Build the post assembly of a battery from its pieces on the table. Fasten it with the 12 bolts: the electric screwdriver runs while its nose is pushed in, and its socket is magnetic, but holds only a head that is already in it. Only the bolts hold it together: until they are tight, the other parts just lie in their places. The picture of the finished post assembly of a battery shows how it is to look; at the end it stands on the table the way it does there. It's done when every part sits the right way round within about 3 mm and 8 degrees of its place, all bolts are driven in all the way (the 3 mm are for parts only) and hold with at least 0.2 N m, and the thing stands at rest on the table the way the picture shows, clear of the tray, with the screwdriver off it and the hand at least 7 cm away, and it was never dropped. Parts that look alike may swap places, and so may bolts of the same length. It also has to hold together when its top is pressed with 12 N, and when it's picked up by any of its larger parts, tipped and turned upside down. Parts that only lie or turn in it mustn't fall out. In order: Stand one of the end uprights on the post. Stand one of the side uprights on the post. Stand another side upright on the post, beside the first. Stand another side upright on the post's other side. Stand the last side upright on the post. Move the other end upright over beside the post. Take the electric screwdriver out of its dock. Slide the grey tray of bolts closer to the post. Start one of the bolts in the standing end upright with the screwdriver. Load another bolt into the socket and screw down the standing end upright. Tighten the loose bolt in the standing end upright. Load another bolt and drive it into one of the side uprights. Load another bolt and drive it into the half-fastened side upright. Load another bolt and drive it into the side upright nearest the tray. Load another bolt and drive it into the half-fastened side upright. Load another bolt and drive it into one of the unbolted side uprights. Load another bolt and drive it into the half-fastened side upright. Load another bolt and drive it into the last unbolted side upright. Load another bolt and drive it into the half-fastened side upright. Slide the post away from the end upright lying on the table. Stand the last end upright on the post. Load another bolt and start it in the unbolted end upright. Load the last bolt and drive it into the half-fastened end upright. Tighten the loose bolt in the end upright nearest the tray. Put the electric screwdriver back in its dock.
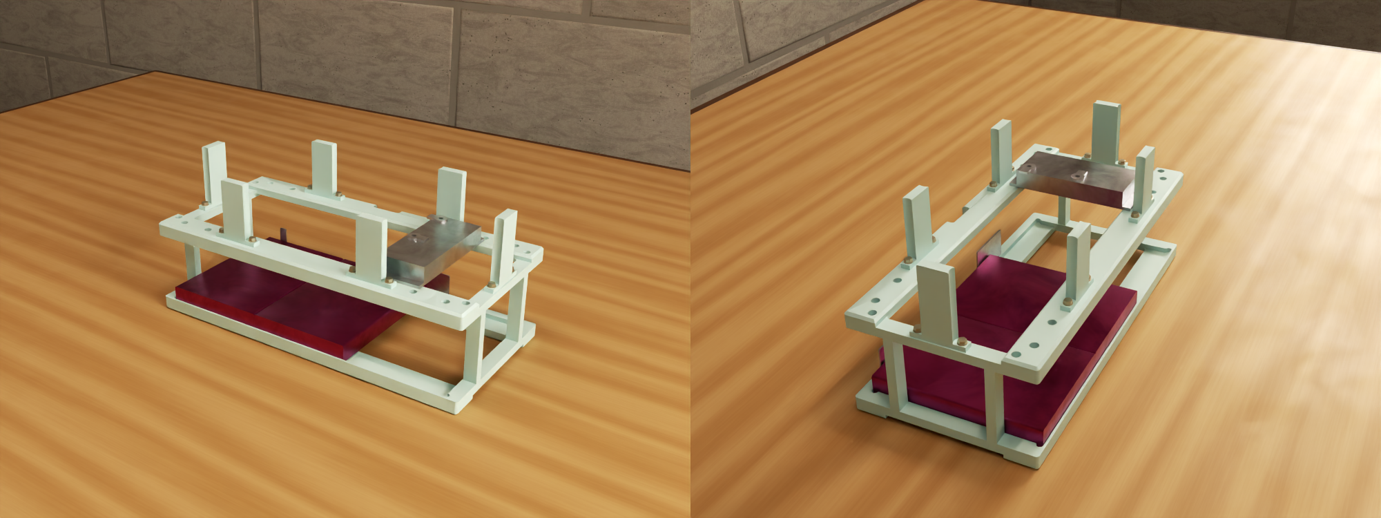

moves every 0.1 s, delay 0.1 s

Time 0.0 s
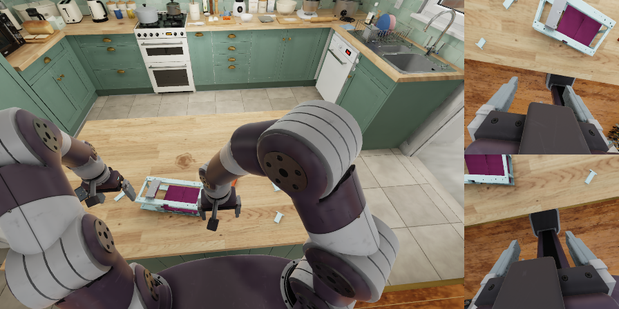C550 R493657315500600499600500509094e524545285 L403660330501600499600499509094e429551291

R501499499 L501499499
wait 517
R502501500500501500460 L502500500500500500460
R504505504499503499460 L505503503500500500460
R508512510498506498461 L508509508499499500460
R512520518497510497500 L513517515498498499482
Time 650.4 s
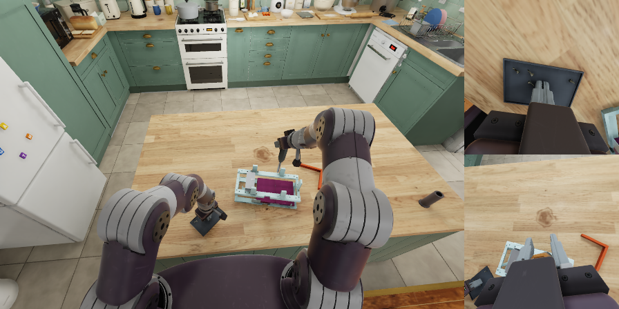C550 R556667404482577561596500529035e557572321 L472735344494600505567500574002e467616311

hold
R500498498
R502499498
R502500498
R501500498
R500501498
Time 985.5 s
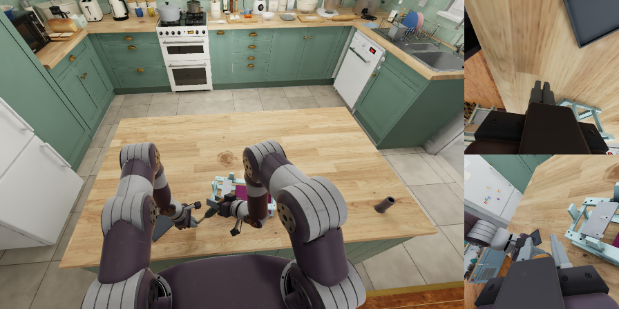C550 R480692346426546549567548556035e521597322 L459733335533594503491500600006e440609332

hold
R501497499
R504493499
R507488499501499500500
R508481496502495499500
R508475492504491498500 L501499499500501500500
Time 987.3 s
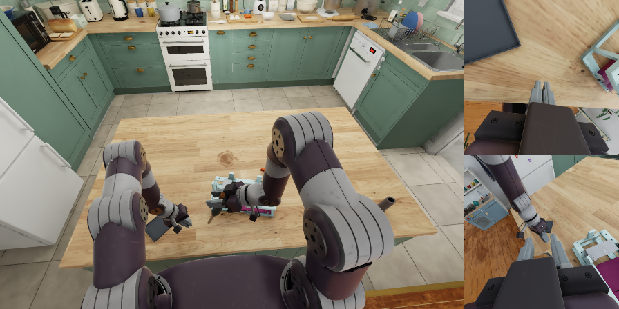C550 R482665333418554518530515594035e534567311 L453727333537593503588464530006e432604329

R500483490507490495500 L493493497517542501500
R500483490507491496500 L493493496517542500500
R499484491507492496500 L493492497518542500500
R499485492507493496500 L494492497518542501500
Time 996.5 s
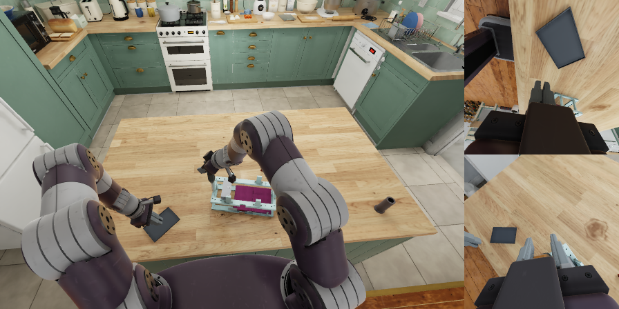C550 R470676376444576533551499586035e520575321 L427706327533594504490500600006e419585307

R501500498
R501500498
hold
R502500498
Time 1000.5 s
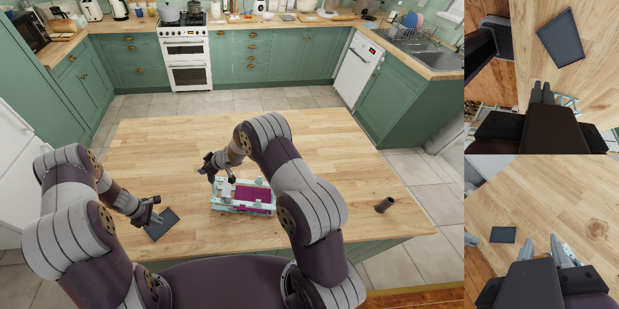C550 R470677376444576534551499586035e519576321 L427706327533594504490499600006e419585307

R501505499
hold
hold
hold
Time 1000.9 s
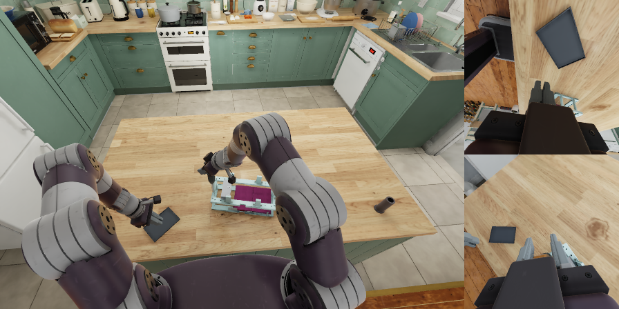C550 R470678377445576533551499586035e519576322 L427706327533594504491499600006e419585307

hold
R502503499
hold
hold
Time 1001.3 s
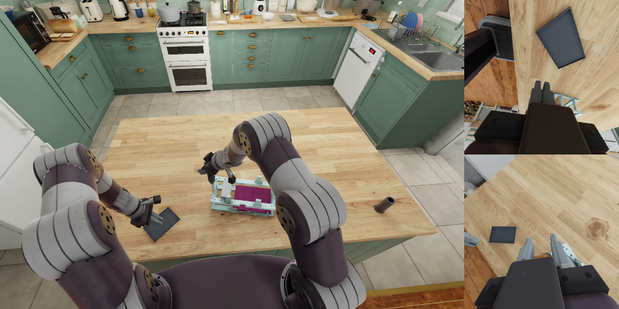C550 R470678377445576533551499586035e519576322 L427706327533594504490499600006e419585307

R501503498
R501504498
hold
hold
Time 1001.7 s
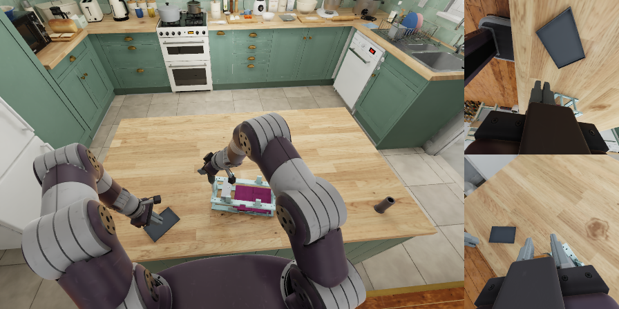C550 R470678376445576533551499586035e519577322 L427706327533594504490499600006e419585307

hold
R502503499500501500500
hold
R501504498
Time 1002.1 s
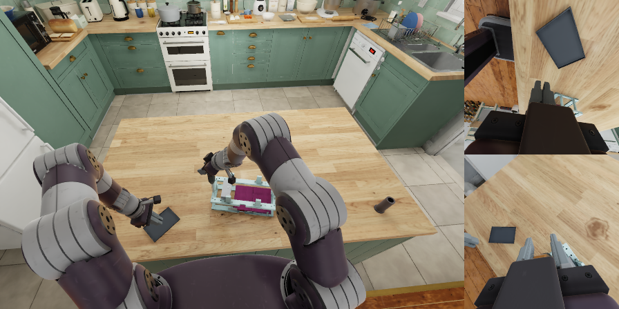C550 R470678377445576534551499586035e519577322 L427706327533594504490499600006e419585307

hold
hold
hold
hold
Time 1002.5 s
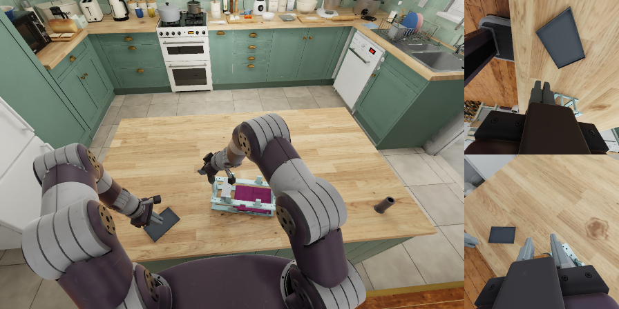C550 R470678376445576534551499586035e519577322 L427706327533594504490499600006e419585307

hold
R502504499
hold
hold
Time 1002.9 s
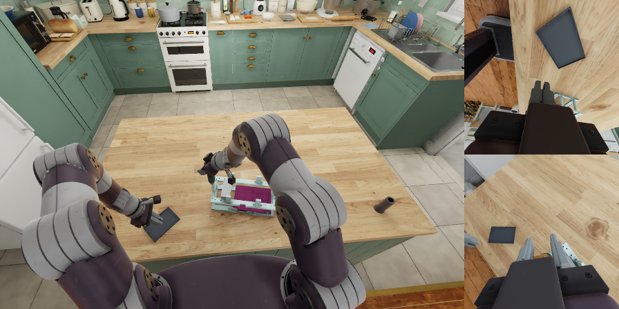C550 R470679377445576534551499586035e519577322 L427706327533594504490499600006e419585307

hold
hold
hold
R502504498
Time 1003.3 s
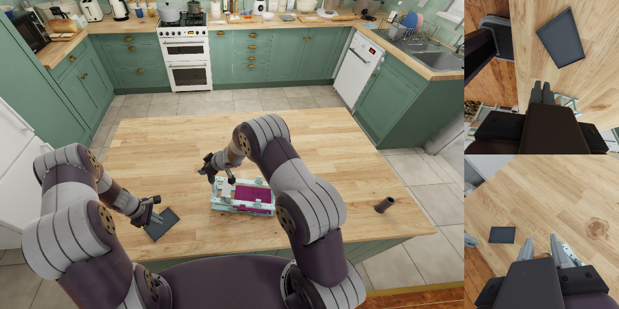C550 R470679377445576534551499586035e519577322 L427706327533594504490499600006e419585307

hold
hold
hold
hold
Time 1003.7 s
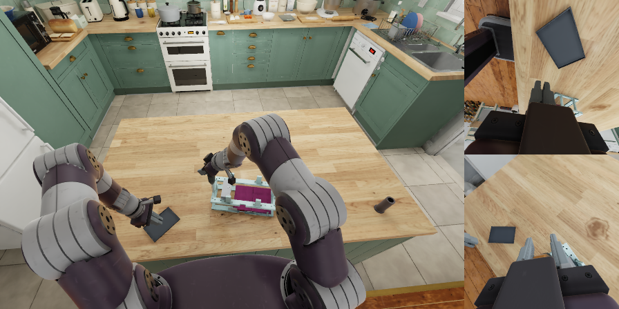C550 R470679376445576533551499586035e519577322 L427706327533594504490499600006e419585307

R502504499
hold
hold
hold
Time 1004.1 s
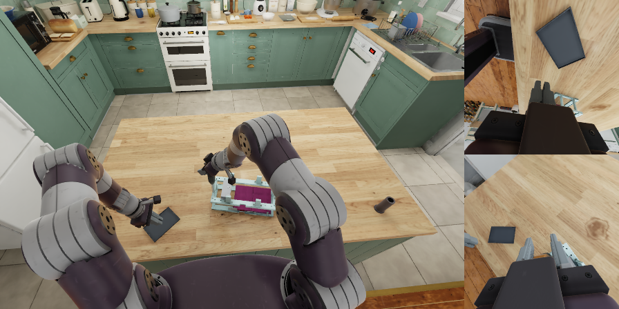C550 R470679377445576534551499586035e519577322 L427706327533594504490499600006e419585307

Re498502505
hold
hold
hold
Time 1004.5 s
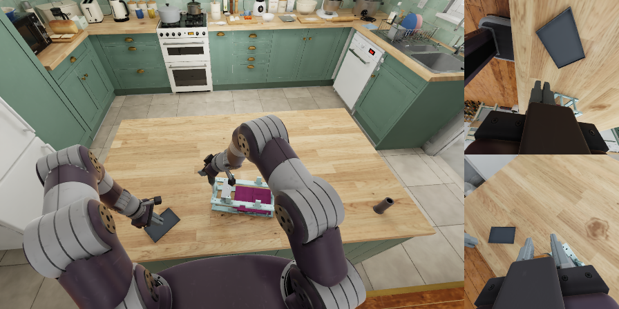C550 R470681377445576534551499586035e518579323 L427708327533594504490500600006e419587308

hold
hold
hold
hold
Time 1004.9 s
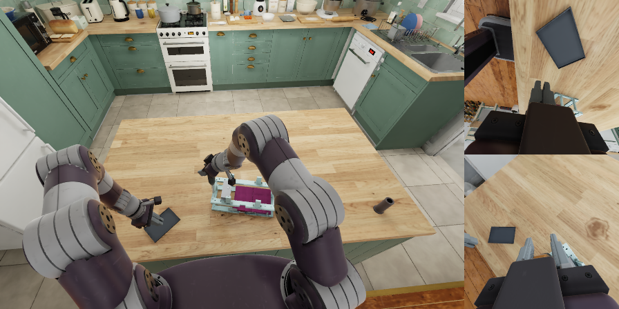C550 R470681377445576534551499586035e518578323 L427708327533594504490499600006e419587308

hold
hold
hold
hold
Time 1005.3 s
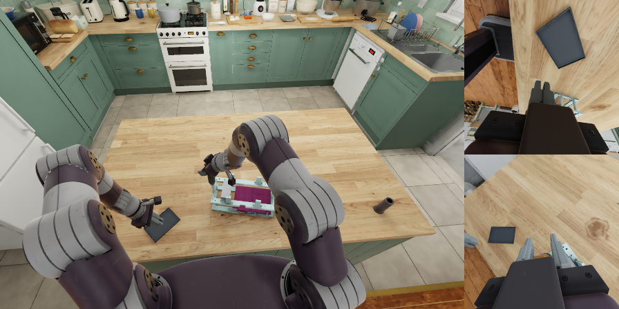C550 R470681377445576534551499586035e519578323 L427708327533594504490499600006e419587308

hold
hold
hold
hold
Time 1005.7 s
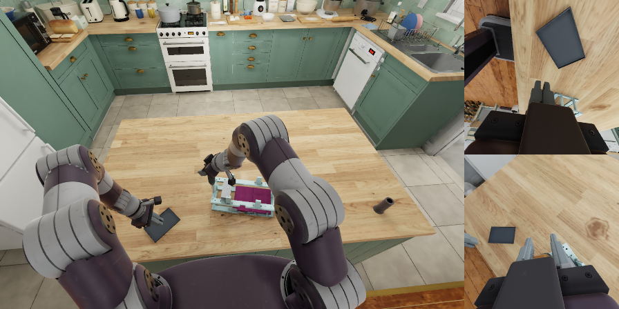C550 R470681377445576534551499586035e519578323 L427708327533594504490499600006e419587308

hold
hold
hold
hold
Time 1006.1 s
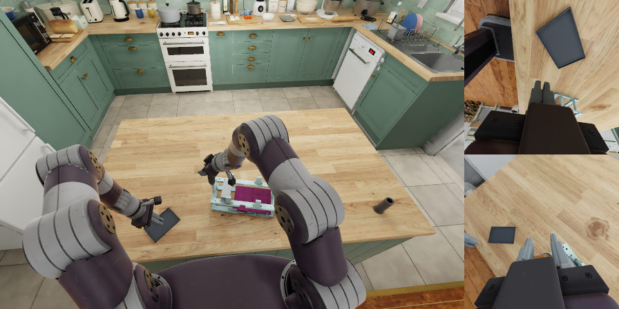C550 R470681377445576534551499586035e519578323 L427708327533594504490499600006e419587308

hold
hold
hold
hold
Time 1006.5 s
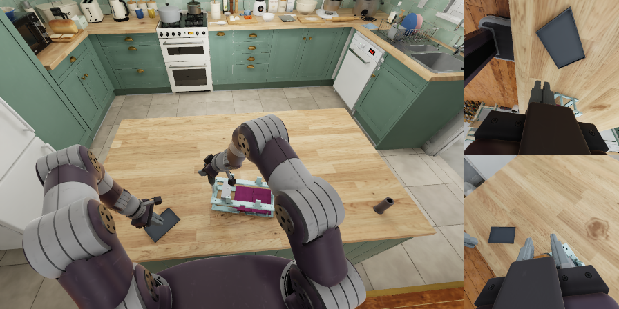C550 R470681377445576534551499586035e519578323 L427708327533594504490499600006e419587308

hold
hold
hold
hold
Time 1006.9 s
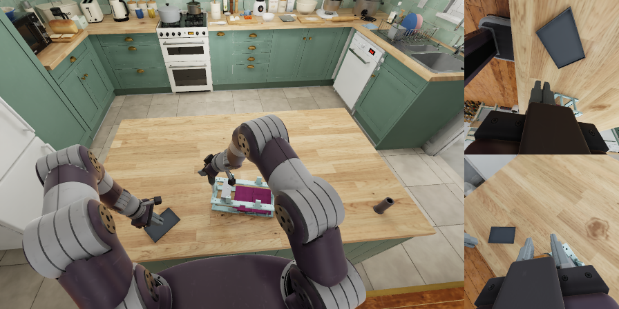C550 R470681377445576534551499586035e519578323 L427708327533594504490499600006e419587308

hold
hold
hold
hold
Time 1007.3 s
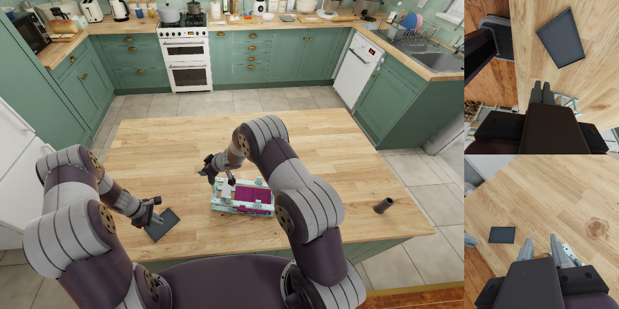C550 R470681377445576534551499586035e519578323 L427708327533594504490499600006e419587308

hold
hold
hold
hold
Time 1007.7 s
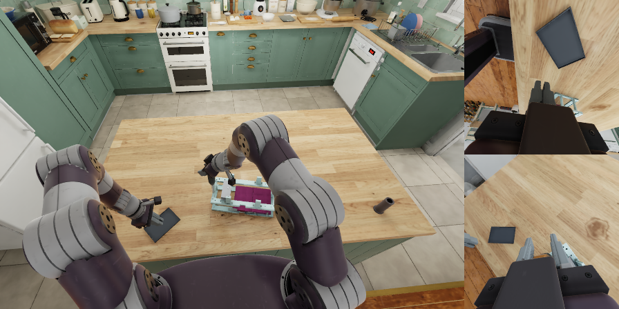C550 R470681377445576534551499586035e519578323 L427708327533594504490499600006e419587308

hold
R502501498
R502495498
R501487495
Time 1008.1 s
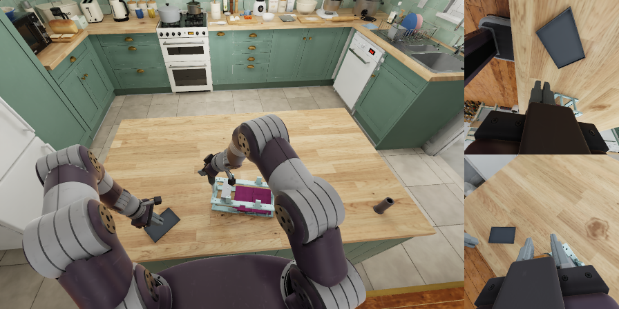C550 R470680376445576534551499586035e519578323 L427708327533594504490500600006e419587308

R499475488
R495464482501497500500
R487467481504492501500
R479475483505488501500
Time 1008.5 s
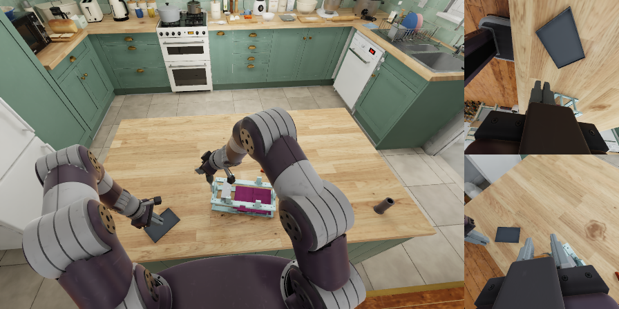C550 R468669371444576534549497587035e519570317 L427707327533594504491500600006e419587307

R475481486506486501500
R474482491506487501500
R477482498506489501500
R486486508505493501500
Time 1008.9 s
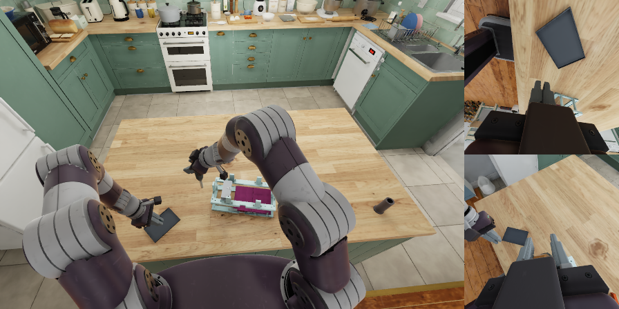C550 R457661367437572529531490594035e517566313 L427708327533594504490500600006e419587307

R503495525503499501500
R517502535500504501500
R524507532497507500500
R525509525495509499500
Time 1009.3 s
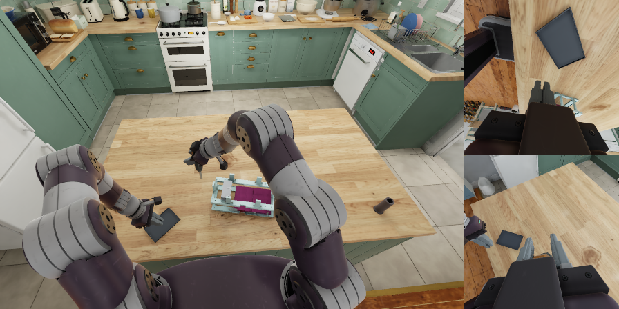C550 R458661378436571530531488594035e518568318 L427708327533594504490499600006e419587307

R523508519494510498500
R521507516494510498500
R519506514494510499500
R516509510495509500500
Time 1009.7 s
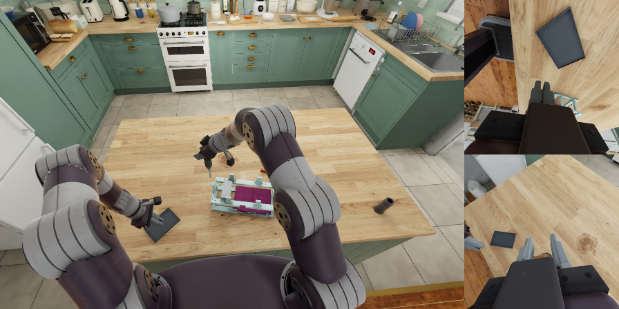C550 R467665387442575532544496590035e521572323 L427707327533594504490499600006e419587307

R511516501496506500500
R507521493497504499500
R504517492
R502510494500501500500
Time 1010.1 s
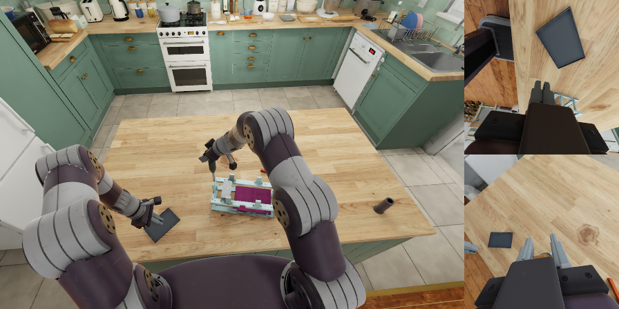C550 R471672387445577532551501586035e521576325 L427708327533594504490500600006e419587307

R502504496
hold
hold
R501498499
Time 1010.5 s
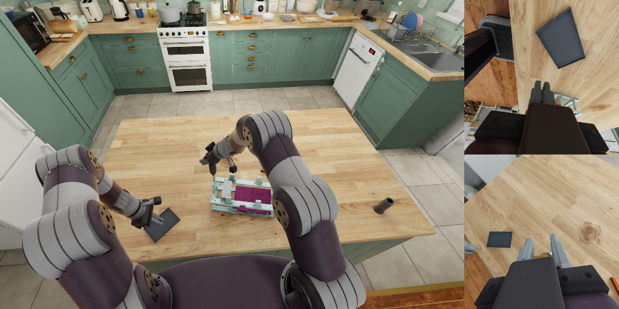C550 R471675386445577532552501586035e521577326 L427708327533594504490500600006e419587307

hold
hold
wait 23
R502499497
R502500495
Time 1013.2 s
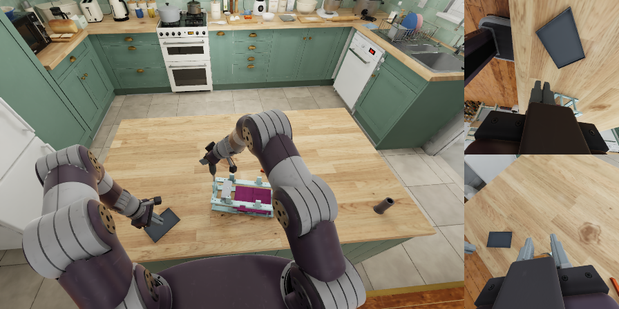C550 R471675387445577532552501586035e521577326 L427708327533594504490500600006e419587307

R501502494
R501502495
R502502496
R502502497
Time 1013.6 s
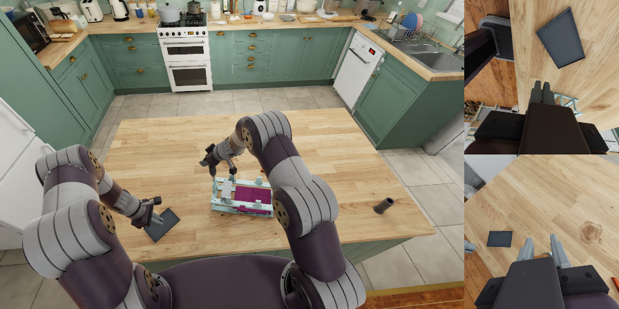C550 R471676385445577533552501586035e521578326 L427708327533594504490500600006e419587307

R501502498
R501502498
R501501498
R502501498
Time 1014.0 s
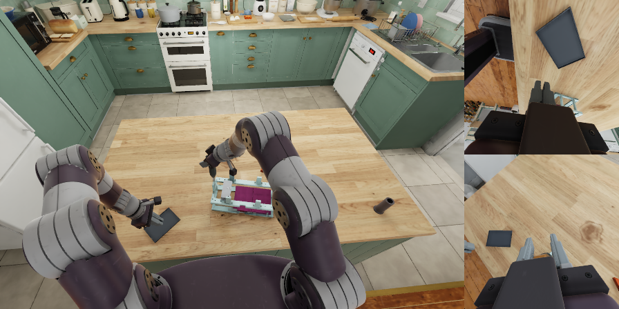C550 R471678385445577532551501586035e520579326 L427708327533594504490500600006e419587307

hold
R501500498
hold
R501500498
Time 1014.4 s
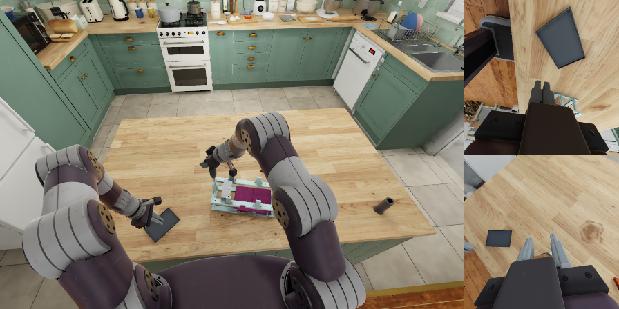C550 R471678385445577533552501586035e520579326 L427708327533594504490500600006e419587307

hold
R501498499500500500500
R502498499
hold
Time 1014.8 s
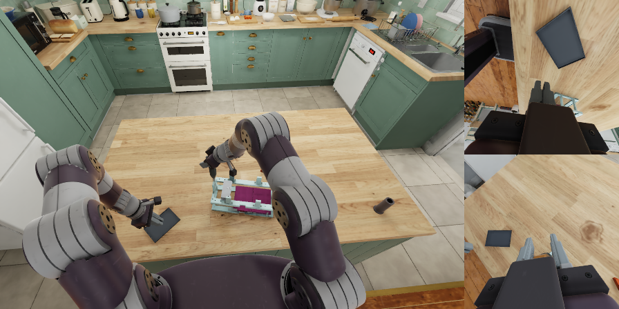C550 R471678385445577533551500586035e520579326 L427708327533594504490500600006e419587307

hold
R501498498
hold
hold
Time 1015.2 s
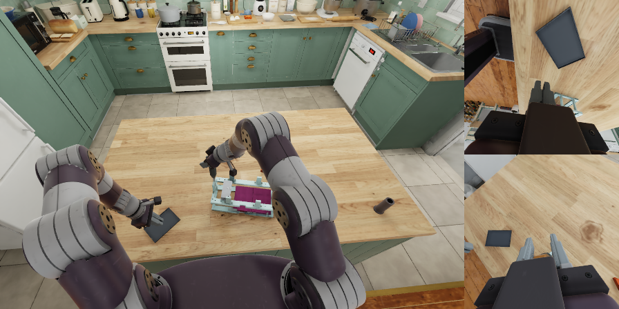C550 R471678385445577533552501586035e520579326 L427708327533594504490500600006e419587307

hold
hold
hold
hold
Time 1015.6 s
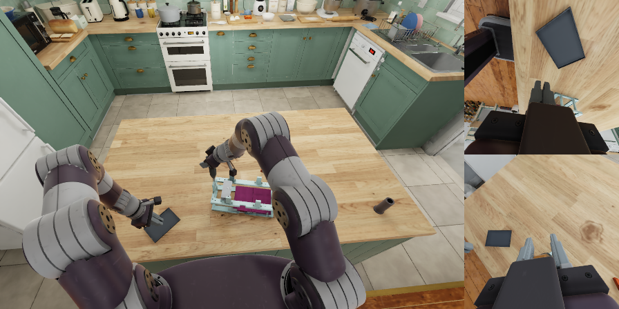C550 R471678385445577533552500586035e520579326 L427708327533594504490500600006e419587307

hold
hold
hold
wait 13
R502500498
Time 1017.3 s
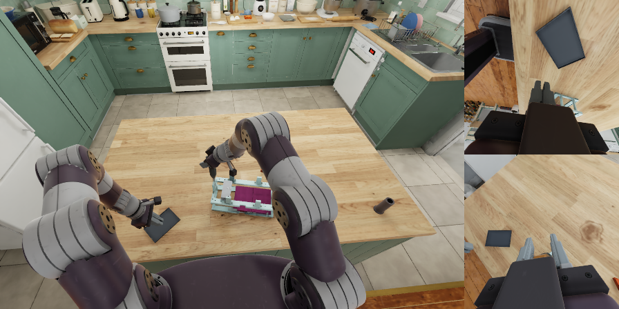C550 R471678385445577533552500586035e520579326 L427708327533594504490500600006e419587307

R502504498
R502507498
R502506499499500500500
R501504499
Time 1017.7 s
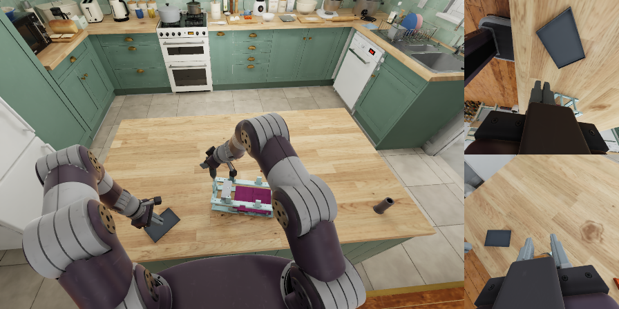C550 R471680385445577533551500586035e520580327 L427708327533594504490499600006e419587308

R502505498
hold
hold
hold
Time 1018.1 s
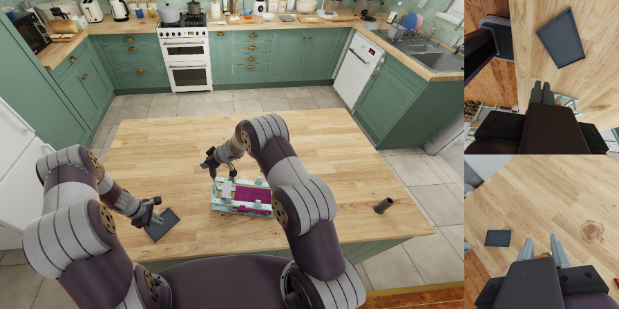C550 R471680385445577533551501586035e520581327 L427708327533594504490499600006e419587308

R501504498
hold
hold
hold
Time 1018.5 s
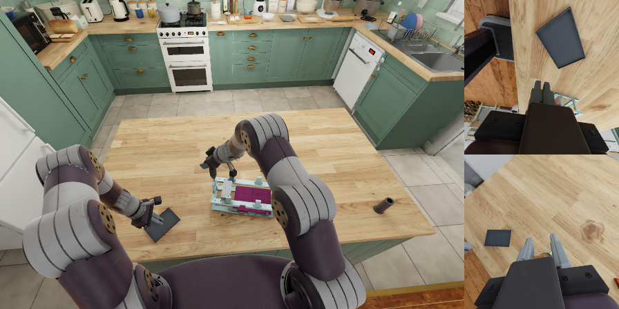C550 R471680385445577532551501586035e520581327 L427708327533594504490500600006e419587307

R502504498
hold
hold
hold
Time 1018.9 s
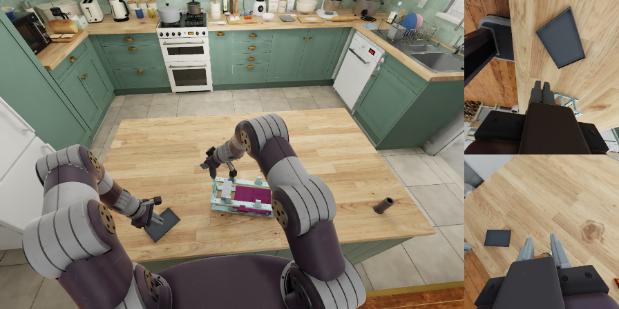C550 R471680386445577532551501586035e520581328 L427708327533594504490499600006e419587308

hold
hold
hold
hold
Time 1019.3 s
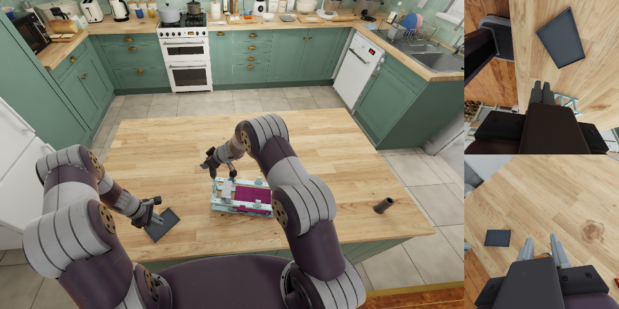C550 R471680385445577533551501586035e520581327 L427708327533594504490499600006e419587308

R502504498
hold
hold
R501504498
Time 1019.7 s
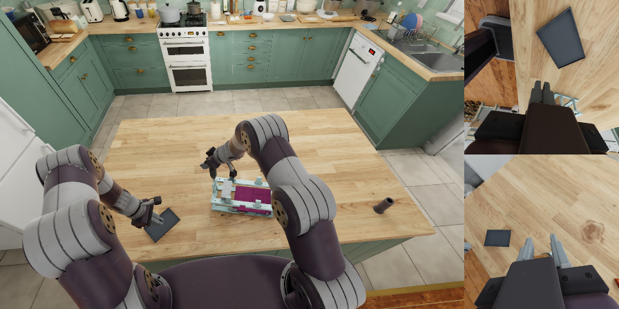C550 R471680385445577532551501586035e520581328 L427708327533594504490499600006e419587308

hold
hold
hold
hold
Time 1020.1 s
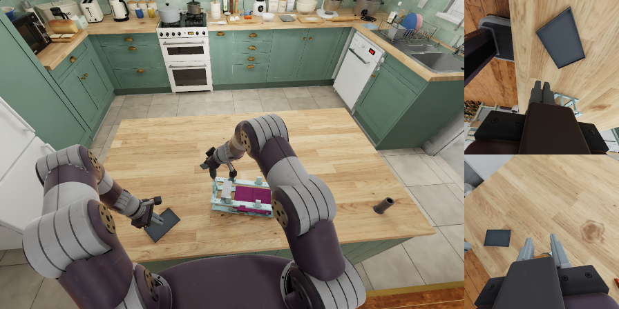C550 R471681385445577532551500586035e520581327 L427708327533594504490499600006e419587308

R502504499
hold
hold
R502504498
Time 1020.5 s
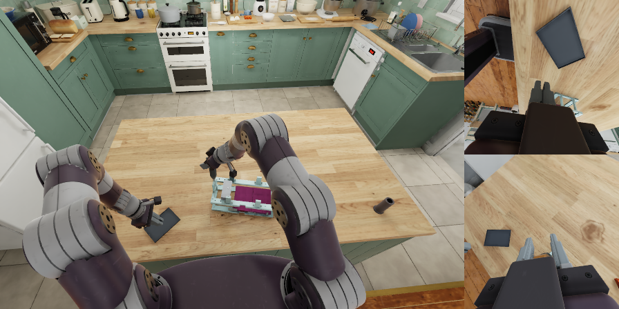C550 R471681385445577532551501586035e520581328 L427708327533594504490499600006e419587308

hold
hold
hold
hold
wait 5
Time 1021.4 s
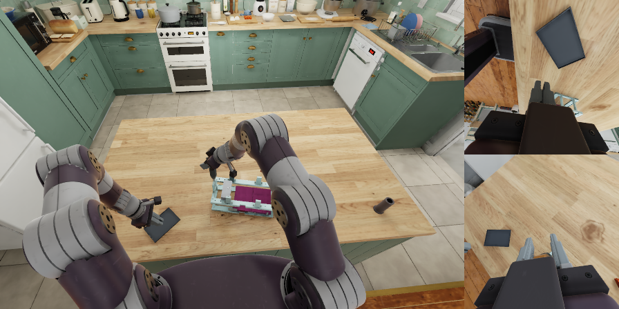C550 R471681386445577532551501586035e520581328 L427708327533594504490499600006e419587308

hold
hold
hold
hold
